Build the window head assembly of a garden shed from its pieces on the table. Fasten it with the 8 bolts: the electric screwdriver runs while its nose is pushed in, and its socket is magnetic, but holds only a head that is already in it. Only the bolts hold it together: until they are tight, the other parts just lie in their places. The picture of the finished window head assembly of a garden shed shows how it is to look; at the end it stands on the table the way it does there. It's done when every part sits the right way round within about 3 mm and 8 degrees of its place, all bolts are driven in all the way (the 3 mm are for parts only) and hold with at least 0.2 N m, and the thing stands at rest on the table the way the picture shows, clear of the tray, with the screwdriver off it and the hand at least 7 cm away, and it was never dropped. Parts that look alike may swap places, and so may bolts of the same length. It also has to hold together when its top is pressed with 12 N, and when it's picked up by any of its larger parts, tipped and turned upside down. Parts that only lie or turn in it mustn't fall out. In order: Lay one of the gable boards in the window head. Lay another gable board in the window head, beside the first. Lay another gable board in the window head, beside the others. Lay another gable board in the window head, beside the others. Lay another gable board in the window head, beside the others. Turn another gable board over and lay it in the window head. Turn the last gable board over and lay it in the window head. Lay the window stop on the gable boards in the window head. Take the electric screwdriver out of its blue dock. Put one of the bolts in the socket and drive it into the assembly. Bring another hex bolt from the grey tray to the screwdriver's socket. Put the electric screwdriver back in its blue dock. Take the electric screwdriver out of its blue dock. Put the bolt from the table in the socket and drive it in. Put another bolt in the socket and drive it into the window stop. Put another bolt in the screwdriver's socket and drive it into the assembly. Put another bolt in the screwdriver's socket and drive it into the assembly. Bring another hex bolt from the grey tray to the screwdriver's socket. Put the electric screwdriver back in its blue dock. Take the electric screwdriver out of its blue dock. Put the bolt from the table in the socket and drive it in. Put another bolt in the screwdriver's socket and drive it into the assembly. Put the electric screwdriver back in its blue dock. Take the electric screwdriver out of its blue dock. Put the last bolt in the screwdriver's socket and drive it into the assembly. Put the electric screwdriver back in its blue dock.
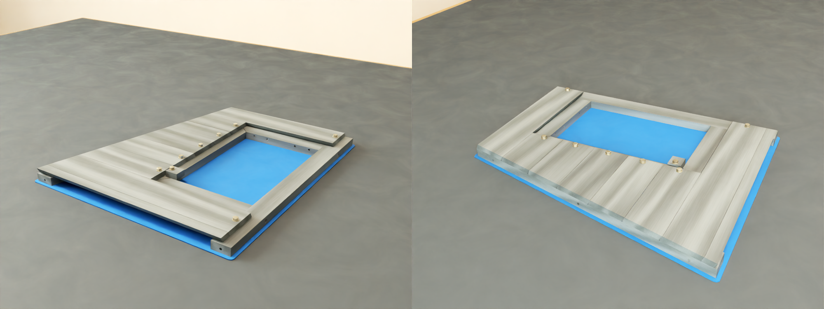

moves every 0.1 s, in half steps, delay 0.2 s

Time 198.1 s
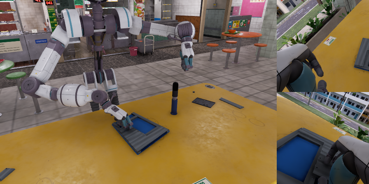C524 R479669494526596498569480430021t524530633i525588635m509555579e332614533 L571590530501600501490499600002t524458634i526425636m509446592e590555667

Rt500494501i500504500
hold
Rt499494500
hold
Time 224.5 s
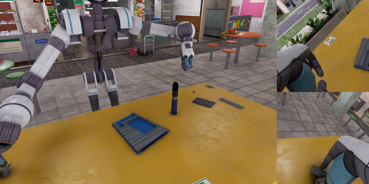C524 R340667414504600498407504535013t521536653i523584655m509555593e338600516 L571590530501600501490499600002t524458634i526425636m509446592e590555667

R505500498498504490500t500505500i501494500
R508500497496506489500t500505500i501494500
R511500496497508488500t500505500i500500499
R509500495497508488500t500505500i500501500
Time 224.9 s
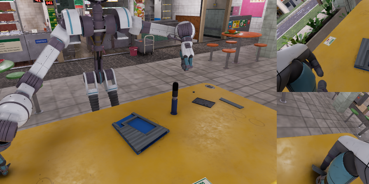C524 R341667414511599496408512538004t522541654i524577655m509555593e337601517 L572590530501600501490499600002t524458634i526425636m509446592e590555667

R509500495495508487500t500505500
R508500497496506489500t500505499
R507502499499502493500t499497500i500495500
R507502499500500496500t499494500i500494500
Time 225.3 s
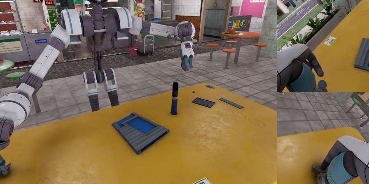C524 R343666413519598492412521543000t522547653i524579655m509555593e337601518 L571590530501600501490500600002t524458634i526425636m509446592e590555667

R508502497t500494500i501494499
R504500497500498500500t500494500i500500499
R496500500497494501500t501500500i500499500
R487498505499490502500t500497500i499504500
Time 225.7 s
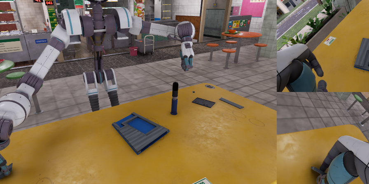C524 R345667412521597492412523542002t521541653i524573655m509555593e338601518 L572590530501600501490499600002t524458634i526425636m509446592e590555667

R482498509500490504500t500495500i499506500
R479498508498492504500
R476502509
R476502509500498500500i500502500
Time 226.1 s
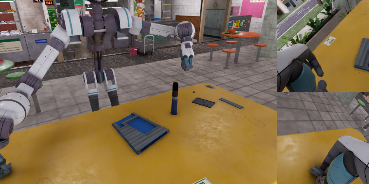C524 R341666414519598492409521536010t521537653i523579655m509555593e333602520 L571590530501600501490500600002t524458634i526425636m509446592e590555667

R475502510501498503500
R479496508502500505500
R484490506502500505500t500499500i500501500
R495482502503500508500t500496500i499504500
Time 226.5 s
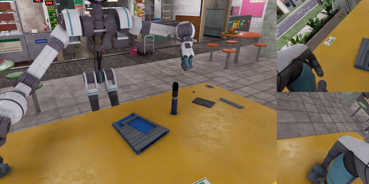C524 R336666416518598493408519535012t521535653i523581655m509555593e330602522 L571590530501600501490499600002t524458634i526425636m509446592e590555667

R507474499504500511500t500499500i499501500
R516466494506500512500t500496500i499504500
R519464492505500513500t500494500i499506500
R517468492505500513500t500492500i499508500e518480475
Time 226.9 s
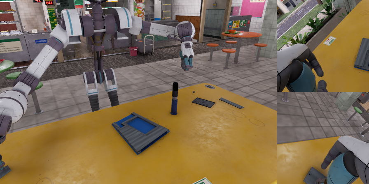C524 R337659415510599496407510535017t521532653i523584655m509555593e331600520 L571590530501600501490499600002t524458634i526425636m509446592e590555667

R512474494505500513500
R505484498505500509500
hold
R500500500
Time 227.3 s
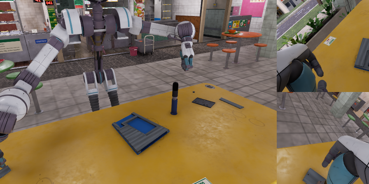C524 R339655414502600499407502535027t521526653i522591655m509555593e334597516 L572590530501600501490499600002t524458634i526425636m509446592e590555667

hold
hold
hold
hold
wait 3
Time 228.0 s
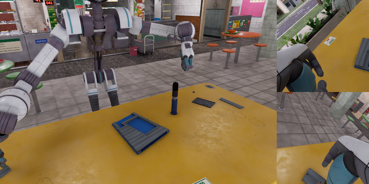C524 R339655415502600499407502535027t521525653i522591655m509555593e335597516 L571590530501600501490499600002t524458634i526425636m509446592e590555667

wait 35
Rt501496501i500505501
Rt500485502i499517502
Rt500472501i499529500
Rt500467498i500530497
Rt501475496i501522496
hold
hold
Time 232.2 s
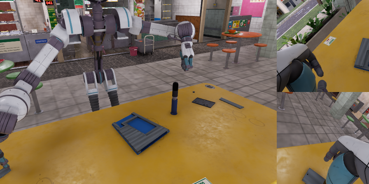C524 R339655415502600499407502535079t521491653i521626654m509555593e335597516 L571590530501600501490499600002t524458634i526425636m509446592e590555667

Rt500498500
hold
R500498500t500508502i500498501
R500494500t500512502i500495502
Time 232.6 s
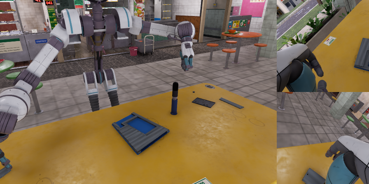C524 R339655415502600499407502535086t522486652i522630653m509555593e335597516 L571590530501600501490499600002t524458634i526425636m509446592e590555667

R498490499t500514501i500492502
R499484497496502503500t500512500i500490501e488488497
R499484497493506506500t499510500i499490500e482482496
R498504499487512509500t499510500i499492499
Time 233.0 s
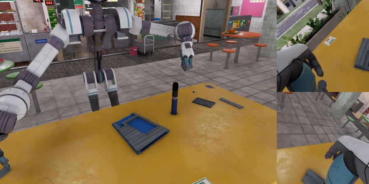C524 R339652414500600497407501537063t522503653i522618656m509555593e333596515 L571590530501600501490499600002t524458634i526425636m509446592e590555667

R498530499481516513500t500509498i500492499
R498540499486512511500t501510492i500491500
R499532497492506507500t502511484i500490496
R498522499t502510482i501490490
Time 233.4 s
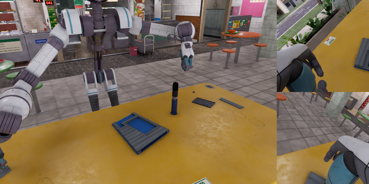C524 R338658413492599487411498545045t522516649i521607655m509555593e334598517 L571590530501600501490499600002t524458634i526425636m509446592e590555667

R499514502t501504490i502490486
Rt501504494i503491484
Rt501505497i500500503m500500499
Rt501510496i500495505m500499496
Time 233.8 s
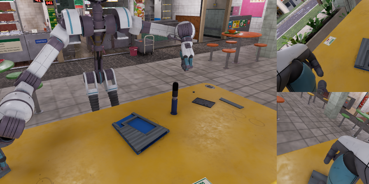C524 R338660413491599487411498545031t524523635i524594640m509555593e335599517 L571590530501600501490499600002t524458634i526425636m509446592e590555667

Rt501514496i501489504
Rt501517495i503478494m500500496
Rm500500496
Rt501505499i501493497m500500496
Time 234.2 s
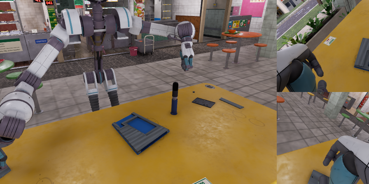C524 R338660413491599486411498545010t525538630i525582643m509554589e335599517 L572590530501600501490499600002t524458634i526425636m509446592e590555667

Rt499493504i500506495m500500505
Rt498487505i499511495
R500506500t499486504i499513496
R500516500t500487503i499511499
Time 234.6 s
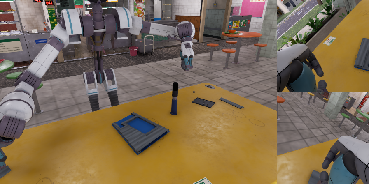C524 R338660413491599486411498545009t525537632i526580636m509554591e335599517 L571590530501600501490499600002t524458634i526425636m509446592e590555667

R500532500t500493501
R501544498t500496500
R503546499e509506500
R500538500498498499500
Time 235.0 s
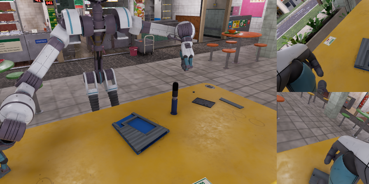C524 R338668413491599487411498545027t524526634i525591635m509554593e337600517 L571590530501600501490499600002t524458634i526425636m509446592e590555667

R497524501
R499512502
R499506502
hold
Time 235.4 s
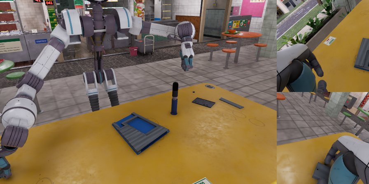C524 R338672413491599486410499545027t524525634i525591635m509554593e338601517 L571590530501600501490500600002t524458634i526425636m509446592e590555667

hold
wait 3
R501506498
R504510497
R504514497
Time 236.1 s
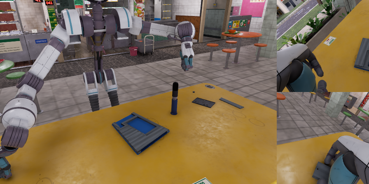C524 R337673413491599486410499545027t524525634i525591635m509554593e338601517 L571590530501600501490499600002t524458634i526425636m509446592e590555667

hold
hold
R503510499
Rt500498501
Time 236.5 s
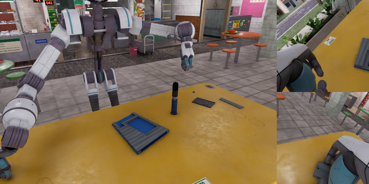C524 R338673413492599485411499545026t524526633i525592635m509554593e339601517 L572590531501600501490500600002t524458634i526425636m509446592e590555667

R503508499
Ri500499501
Rt500500501i500498500
Rt500499501i500500501
R503508499t500502500i500497499m500500499
Rt501505500i501494499m500499496
Rt501506499i501493498
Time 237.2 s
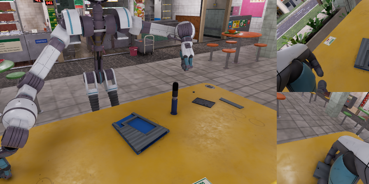C524 R338673413492599486411499545026t524527633i525591635m509554593e338601517 L572590530501600501490500600002t524458634i526425636m509446592e590555667

Rt501506500i501494499m500500496
Rt500506499m500500496
Rm500500496
Rt500507499i500494499m500500496
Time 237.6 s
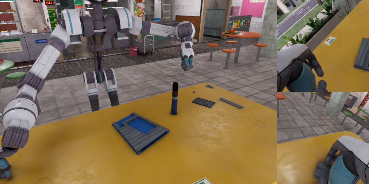C524 R338673413492599485410499544021t524529633i525587634m509554588e339601517 L572590530501600501490499600002t524458634i526425636m509446592e590555667

Rm500500496
Ri501494499m500500496
Rt501507498m500500496
Rm500501497
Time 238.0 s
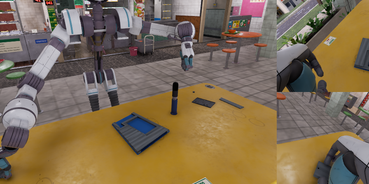C524 R338673413492599485410499545021t524529633i525587634m509554582e339601517 L572590530501600501490499600002t524458634i526425636m509446592e590555667

hold
Rm500502498
Rm500501499
hold
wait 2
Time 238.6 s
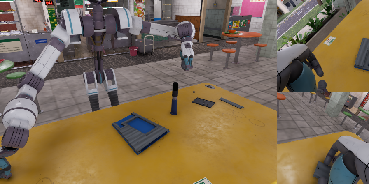C524 R338673413491599486410499544021t524529633i525587634m509556579e339601517 L572590530501600501490500600002t524458634i526425636m509446592e590555667

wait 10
Ri501495499
R497506501
R497500501
R499486502
R502468501t500508498
R511456505500492500500i500494499
R524456516499478502500
